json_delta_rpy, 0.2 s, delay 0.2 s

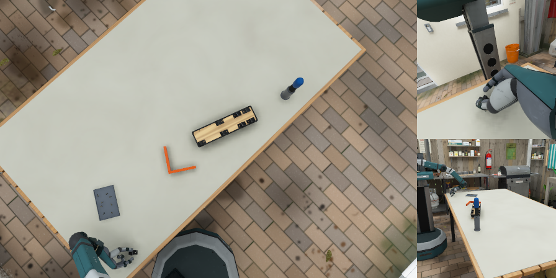R 16 409 26, 67 -47 -58, -61 -79 -7, 13, tips 15 27 124, 15 67 125, 6 44 67. Base. Camera 529 440 1386, 8 8 -99, 72 -69 1

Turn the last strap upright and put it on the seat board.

{"arm": {"position": {"x": -1.9, "y": -1.1, "z": 5.5}, "grip": 0.17, "thumb": {"thumb_x": 0.3, "thumb_y": -1.7, "thumb_z": 0.0}, "index": {"index_x": 0.2, "index_y": 1.1, "index_z": 0.1}, "middle": {"middle_x": 0.0, "middle_y": -0.2, "middle_z": 1.5}}}
